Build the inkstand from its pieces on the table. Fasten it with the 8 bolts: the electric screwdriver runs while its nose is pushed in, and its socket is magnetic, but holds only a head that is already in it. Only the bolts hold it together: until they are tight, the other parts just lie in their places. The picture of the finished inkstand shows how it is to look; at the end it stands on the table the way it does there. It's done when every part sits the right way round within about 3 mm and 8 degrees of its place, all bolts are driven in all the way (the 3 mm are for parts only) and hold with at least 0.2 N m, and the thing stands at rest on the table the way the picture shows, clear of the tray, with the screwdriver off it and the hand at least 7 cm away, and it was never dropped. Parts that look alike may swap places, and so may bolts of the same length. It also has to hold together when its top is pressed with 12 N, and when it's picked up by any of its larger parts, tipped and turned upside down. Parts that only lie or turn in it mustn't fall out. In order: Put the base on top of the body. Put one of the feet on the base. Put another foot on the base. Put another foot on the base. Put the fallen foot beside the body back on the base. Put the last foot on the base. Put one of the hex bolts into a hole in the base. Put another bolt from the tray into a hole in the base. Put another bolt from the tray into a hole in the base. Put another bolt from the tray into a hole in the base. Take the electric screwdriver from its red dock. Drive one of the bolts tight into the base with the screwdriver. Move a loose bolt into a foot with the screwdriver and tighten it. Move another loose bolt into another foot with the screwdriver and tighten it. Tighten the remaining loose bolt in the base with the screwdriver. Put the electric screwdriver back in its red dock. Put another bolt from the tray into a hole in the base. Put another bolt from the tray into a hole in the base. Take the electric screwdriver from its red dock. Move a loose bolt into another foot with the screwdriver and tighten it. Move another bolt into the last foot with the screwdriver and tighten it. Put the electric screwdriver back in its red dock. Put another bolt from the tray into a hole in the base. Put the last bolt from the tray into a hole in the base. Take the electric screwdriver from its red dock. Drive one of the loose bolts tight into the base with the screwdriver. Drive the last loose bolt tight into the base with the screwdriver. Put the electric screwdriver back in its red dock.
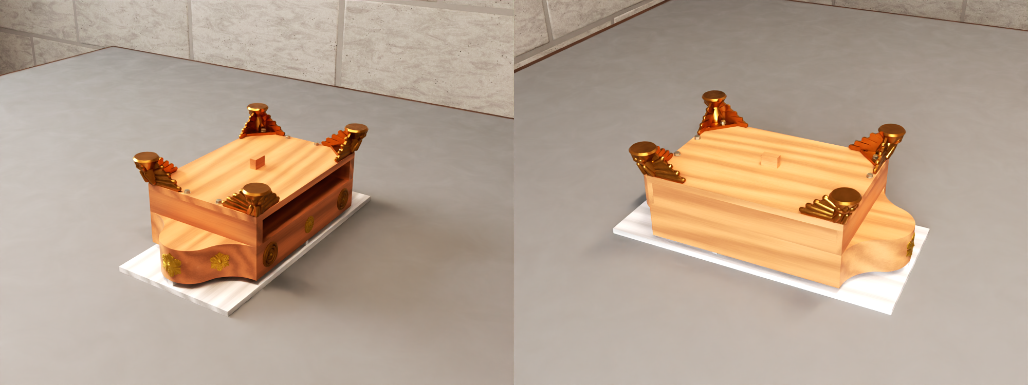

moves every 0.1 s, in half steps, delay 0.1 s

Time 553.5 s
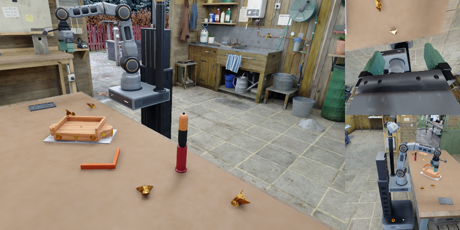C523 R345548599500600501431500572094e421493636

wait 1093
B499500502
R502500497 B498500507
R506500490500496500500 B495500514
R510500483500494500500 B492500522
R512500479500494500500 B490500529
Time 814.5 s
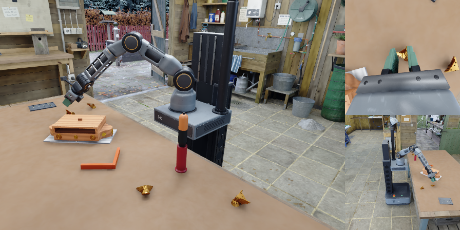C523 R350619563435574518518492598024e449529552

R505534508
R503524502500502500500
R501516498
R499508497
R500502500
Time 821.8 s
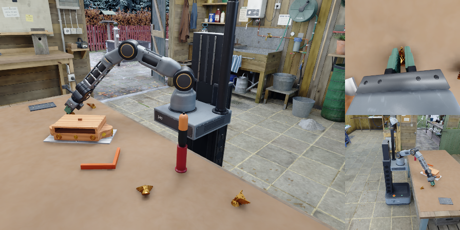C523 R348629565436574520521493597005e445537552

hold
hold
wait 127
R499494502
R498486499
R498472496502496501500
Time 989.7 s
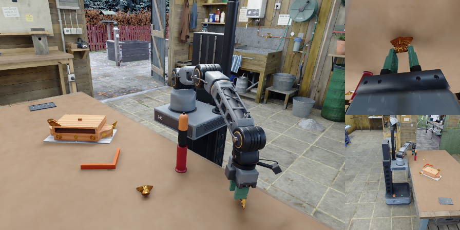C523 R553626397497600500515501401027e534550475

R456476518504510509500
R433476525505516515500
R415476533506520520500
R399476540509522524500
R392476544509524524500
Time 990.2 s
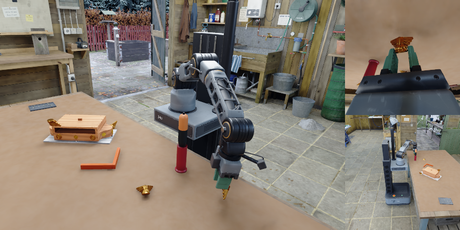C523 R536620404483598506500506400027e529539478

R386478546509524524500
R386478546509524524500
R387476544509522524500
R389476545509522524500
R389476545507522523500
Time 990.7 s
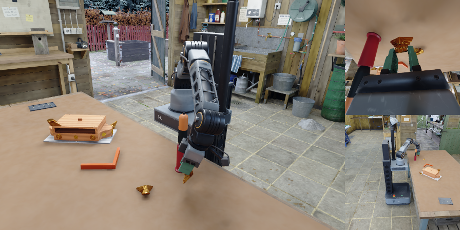C523 R506614415466592518478510403027e519530482

R389478545508520521500
R389476548508520521500
R390478551508520521500
R394478553506520520500
R393480557508518519500
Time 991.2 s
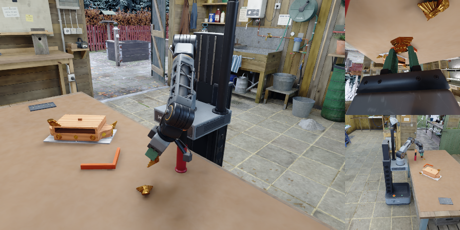C523 R478609428454583530459510409027e509524486

R397478559508518519500
R399478563506516518500
R400480566506516518500
R401482571506516518500
R406482574507516516500
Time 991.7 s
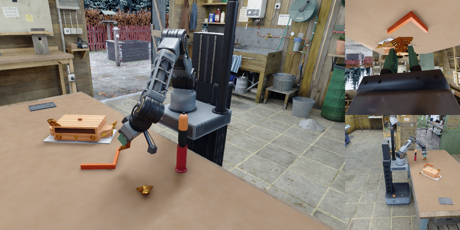C523 R452604444447574542445507417027e498520492

R411482577505514515500
R416484582505514515500
R418486586505514515500
R420486590504512512500
R424486592504510512500
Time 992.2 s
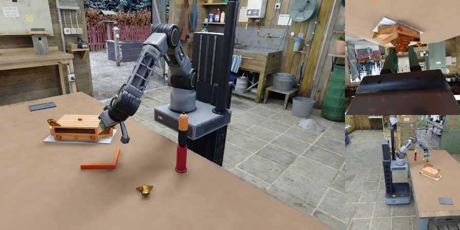C523 R430600466445566551434503425027e489515500

R430488593505510510500
R437492588504508509500
R449498577502508508500
R464506560501506505500
R476518539502504504500
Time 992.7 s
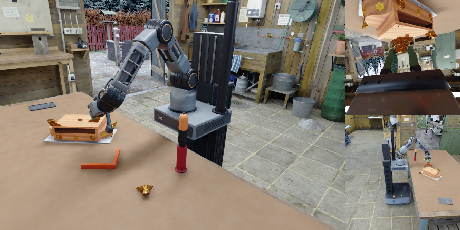C523 R416599486444560557429500430027e483512508

R487524522
R494526510
R498522503
R500516500
R501510498
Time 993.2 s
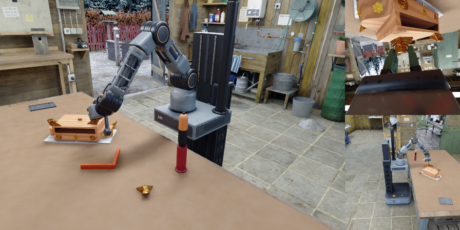C523 R414605490444559558428500430027e480515507

hold
R500500500
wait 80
R500502500
R502506501
R503508499
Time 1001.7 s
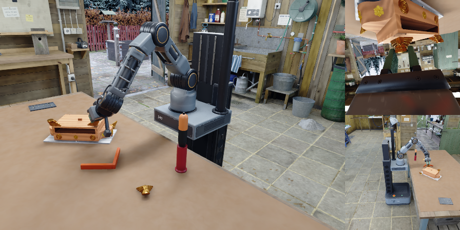C523 R414606489444559557428500430027e480515506

R503506499
hold
R500502500
R501502498
R501502498
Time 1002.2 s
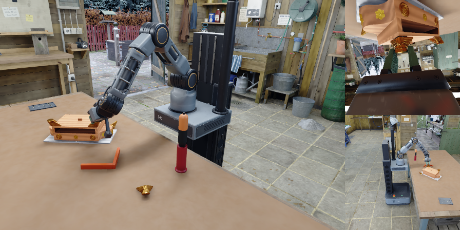C523 R414607489444559557429500430027e480516506

R502502501
hold
R501500503
R501500503
R499500502
R497502501
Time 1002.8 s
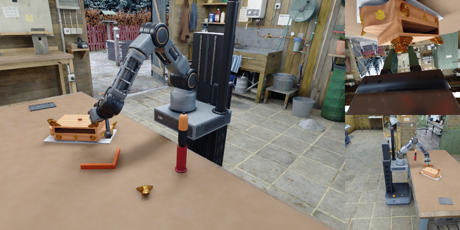C523 R414607490443559557429500430027e480516506

hold
R498500499
hold
R500502500
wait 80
R500504500500500500515
R500504500500500500508
hold
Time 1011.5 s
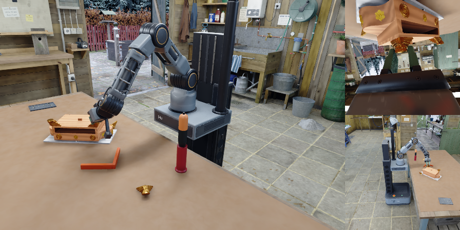C523 R414607489443559558428500430027e479516506

hold
R500502500
hold
hold
hold
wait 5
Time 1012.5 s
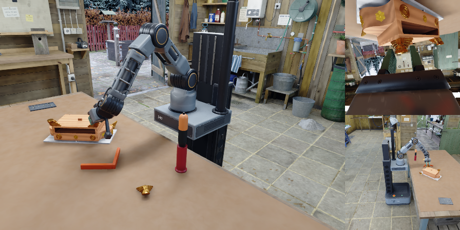C523 R414608489444559558428500430035e479516506

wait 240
R500500500500500500505
R501498498
R504496498500500500507
R507492492
R512488488500500500505
R516480481
R519474481
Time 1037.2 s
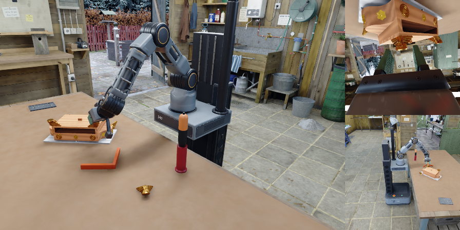C523 R416605487444559557429500430047e481515505

R520468482497504501500
R520468486492510502500
R518468497486520503500
R515472507479528504500
R510476518474540505500
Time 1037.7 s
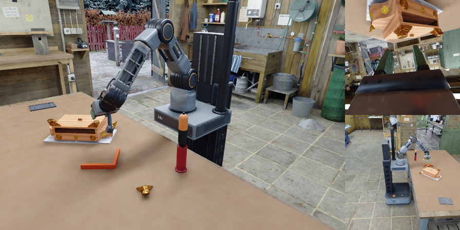C523 R421597485450564558420492440047e485511508

R508480526468548506503
R508482530467554508500
R508484530467556508497
R508486530469558509500
R507488527470560510493
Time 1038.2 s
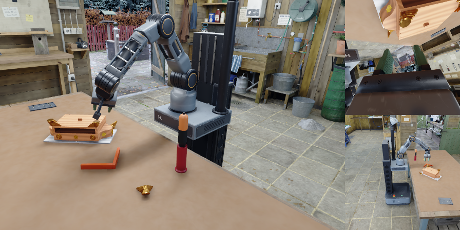C523 R423592492472578556404474488050e485506516

R509488528472560511500
R507490527475562511494
R507492527475562511500
R505494526477562512500
R507496527479562511500
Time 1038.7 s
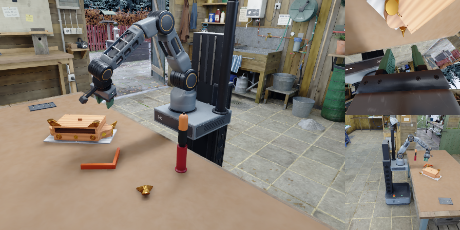C523 R425590499492588546417468546041e485503523

R507498527480562509497
R505500526480562509500
R502500527482564510500
R503504525485564510500
R504506524486564508497
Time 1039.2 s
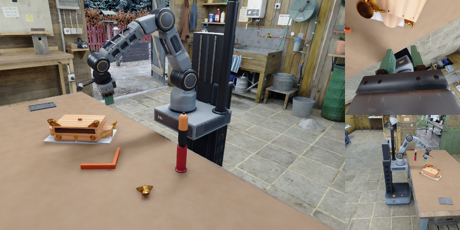C523 R427590506506595531460474588038e486501530

R504508524486564508500
R503510525486566508500
R502514524487566506500
R502514524489564507500
R502516524490564505500
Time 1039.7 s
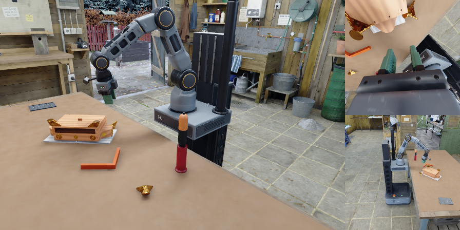C523 R427593513513598513518484597035e486499536

R502518524490566505496
R502520524491566504500
R500520523491566504495
R502522524491566504505
R502524524491566504500
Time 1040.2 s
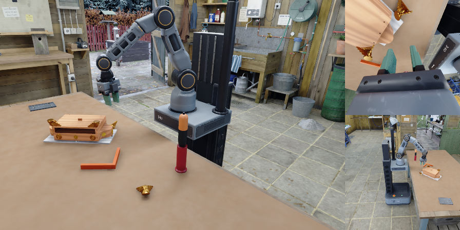C523 R428599519512599497570494571030e487499540

R502526524492566502500
R500528523493566500497
R500530523493566500500
R499530525493566500500
R499530525493566500500
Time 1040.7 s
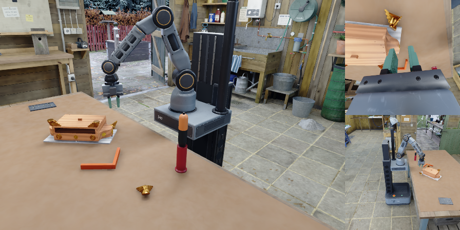C523 R428606525505599485598498519027e486499544

R499532525491566499500
R499532525491566499500
R499532525491564499497
R500532523493558500507
R501534522494550499500
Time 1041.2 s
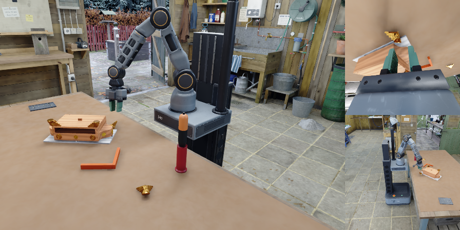C523 R428615531494597477592496462027e483500547

R500536516496536500500
R498538511498526499500
R499536506498514499500
R501530503500506500500
R500520500
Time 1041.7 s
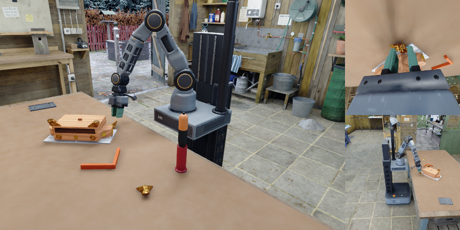C523 R428624534490597476582494443024e476503547

R501512498
hold
R500502500
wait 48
R500500500500500500497
R500504500
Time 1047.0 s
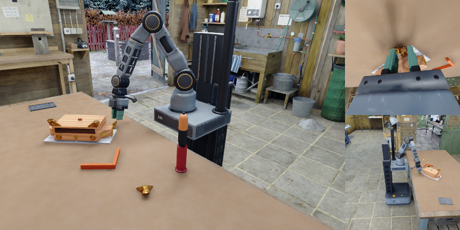C523 R428625534490597477582495443024e475504547

R498508499500500500490
R497514498500500500495
R497516498
R497516498
R497514498
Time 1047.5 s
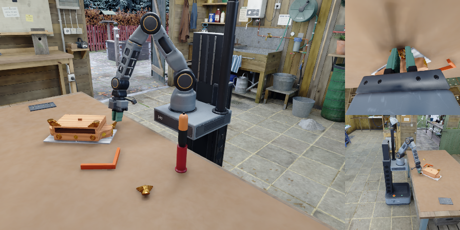C523 R427629533490597477582495443016e472506547

R498510496
hold
R500502500
R500500500500500500503
R500500500
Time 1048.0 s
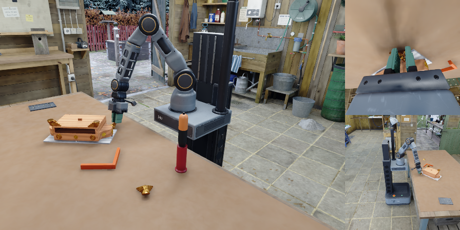C523 R427630533490597477582495443016e471507547

hold
hold
R500500500500500500495
hold
hold
hold
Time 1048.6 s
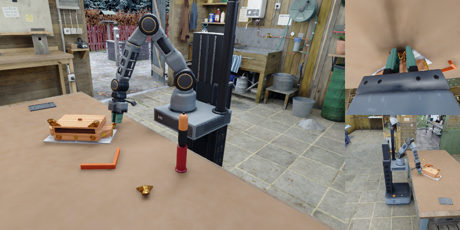C523 R427630533490597477582495443014e471507547

hold
hold
hold
hold
R500500500500500500486
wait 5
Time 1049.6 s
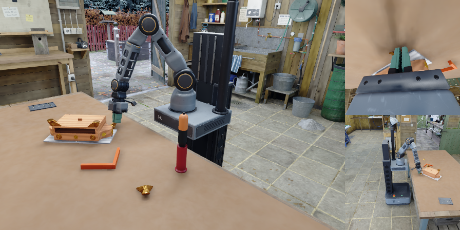C523 R427630533490597477582495443003e471507547

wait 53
R500496500
R500494500
R499488506
R496484511501500498500
R490484524503500495500
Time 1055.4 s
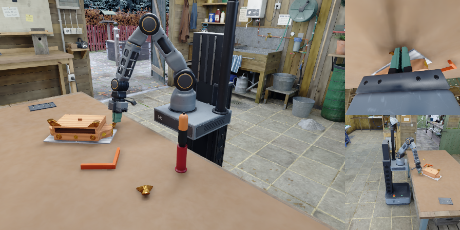C523 R427629534490597477582495443003e472506547

R485488537506500494500
R481492551510500492500
R479494562511498490500
R477496565511500490500
R477496565511500490500
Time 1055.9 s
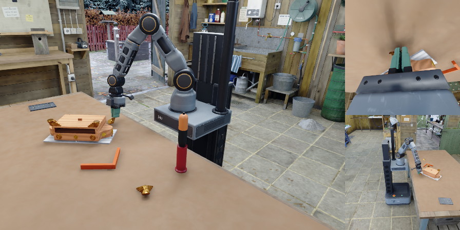C523 R422626546497599483582493444003e470507552

R478498564512500488500
R478498564513500489500
R479500558511500493500
R483502548509500493500
R488506532506500494500
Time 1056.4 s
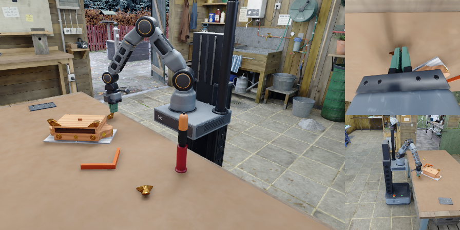C523 R417626562506600493581491443003e466511557

R490510520505500496500
R497510510
R500506504
R500502500
hold
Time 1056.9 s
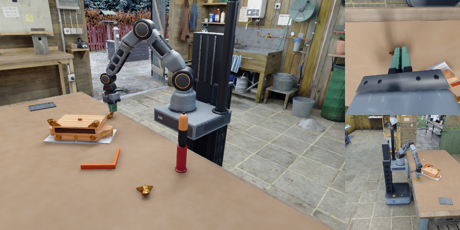C523 R415628566508600496581491442003e464513558

hold
R500500500
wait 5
R500500500
R500502500
R500504500
R500504500
R500504500
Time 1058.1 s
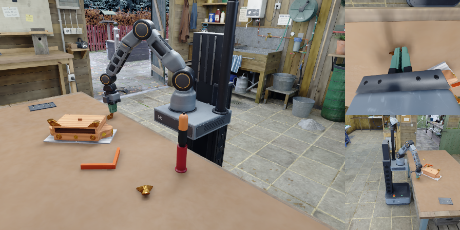C523 R415629565508600496581491442003e463513558

R500500500
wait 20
R500500500500500500514
R500500500500498500513
hold
hold
hold
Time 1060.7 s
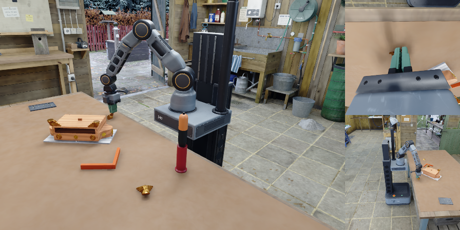C523 R415629566508600496582491443007e463513558

hold
hold
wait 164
R500496500
R498490499501500498506
R499476497505500496500
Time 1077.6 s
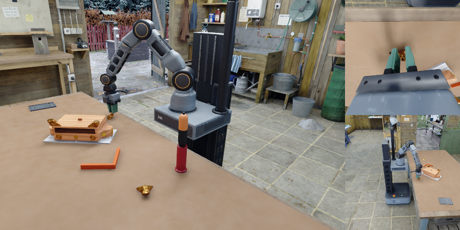C523 R415628565509600496582491443016e464513558

R497464493511498490505
R498452492519496484500
R496448491529496475500
R493452491540496468500
R491464492548496466500
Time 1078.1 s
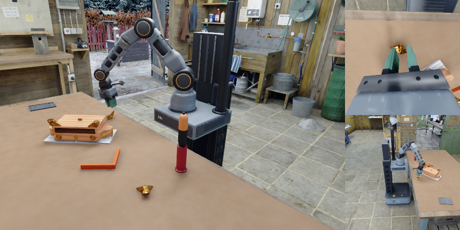C523 R414616564525595517581489443021e464512552

R489488491549496469505
R492510490545496471503
R493530491537498478500
R496540495525498485500
R499540497514498492500
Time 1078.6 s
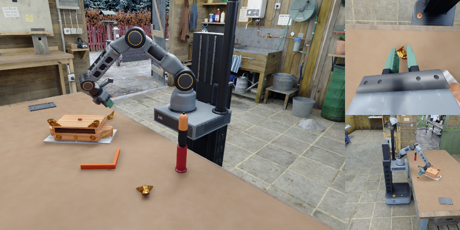C523 R412619562543576549581492442024e453524543

R501534498
R500522500
R500514500
hold
hold
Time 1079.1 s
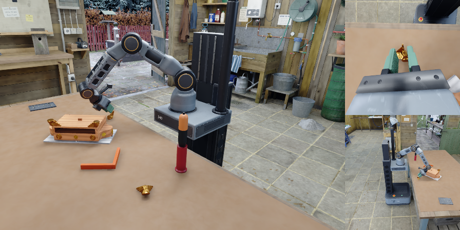C523 R412624562543574551581493442024e450528542

hold
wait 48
R500502500500500500497
R502504501
R503510502500500500490
R507514504
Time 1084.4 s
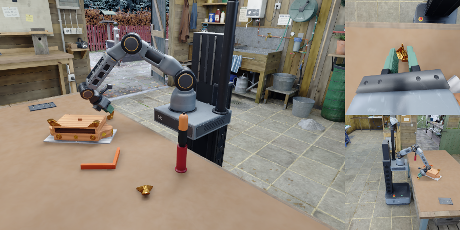C523 R412625562543574551581493442021e450528542

R508516507
R508516507
R506512506
R504508505
hold
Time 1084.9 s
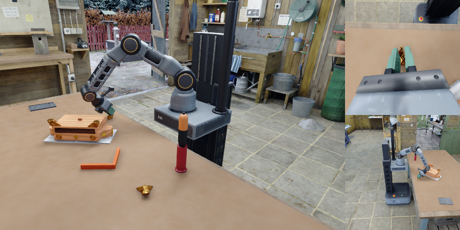C523 R414629563543574551581493442014e449529543

R502502501
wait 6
R500500500500500500486
hold
hold
hold
hold
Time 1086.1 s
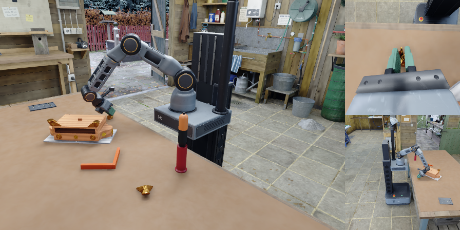C523 R414629563543574551581493442004e449529543

hold
hold
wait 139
R500498500
R500494500
R498486499
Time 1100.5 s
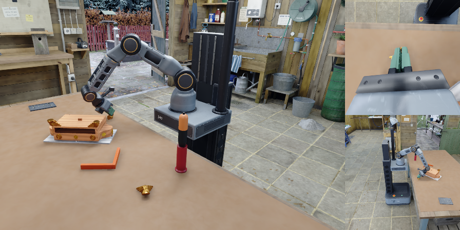C523 R414629563543574551581493442003e449529543

R497472498498498499500
R494456494495492497500
R488440488490484494500
R481426484484476492500
R478418478476464490500
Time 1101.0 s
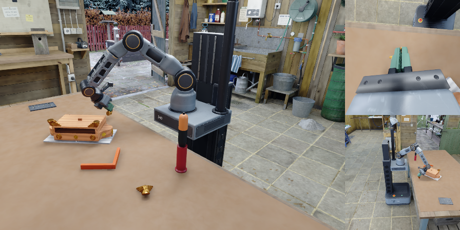C523 R412618562542575551585487449003e454522543

R477418472471454487500
R477426468468448483500
R479438464465446481500
R485454463464446483500
R490470462464444483500
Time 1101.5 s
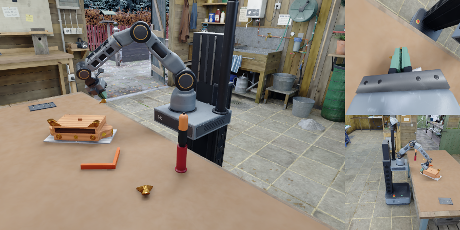C523 R407600554532584544594466496003e463513542

R496486460464444483500
R500496458464444483500
R502506457464444483500
R506514455464444483500
R506518455462444482500
